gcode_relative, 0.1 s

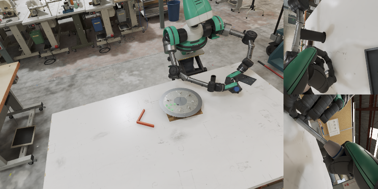R 689 92 45, 62 53 -58, -18 82 55, 0, tips 36 64 103, 20 37 69, 5 35 70, -9 31 65, -21 30 63. L 554 106 1, 47 -24 -85, 46 89 0, 0, tips 19 -38 106, 21 -51 107, 6 -45 63, -10 -43 56, -22 -42 51. Base. Camera 1562 -770 1064, -75 12 -66, 26 96 -13

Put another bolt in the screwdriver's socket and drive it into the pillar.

T1 G91 G1 X-0.1 Y1.3 Z-1.0
